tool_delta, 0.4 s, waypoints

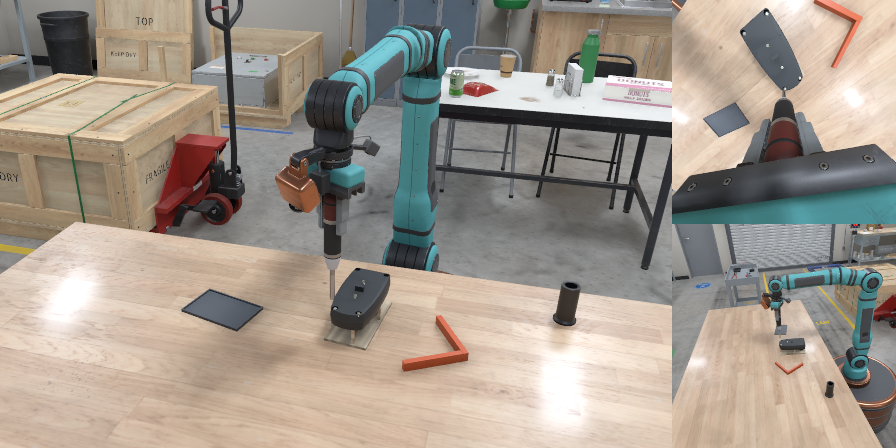R 0 526 1059, 0 100 0, 75 0 -66, 33. Camera 787, 1 44 90, 100 -1 0

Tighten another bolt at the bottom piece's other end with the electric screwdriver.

R497501505500500500467
